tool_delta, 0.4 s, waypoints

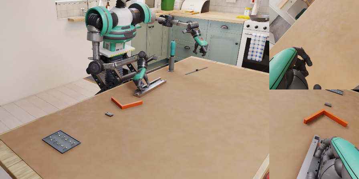R 74 643 1441, 34 91 -22, -62 5 -79, 22, tips 17 21 107, 17 71 108, 6 45 63, -11 43 56, -22 42 51. L 473 515 1771, 0 100 0, -56 0 83, 29, tips 16 -17 107, 16 -77 108, 7 -44 74, -10 -40 66, -21 -39 60. Base. Camera 658, 0 41 91, 100 -1 0

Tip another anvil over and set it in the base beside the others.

R500500500500500500485t501506498i501494498m500500500r500500500l500500500 L500500500500500500501t500500500i500501500m500500500r500500500l500500500 B500500500
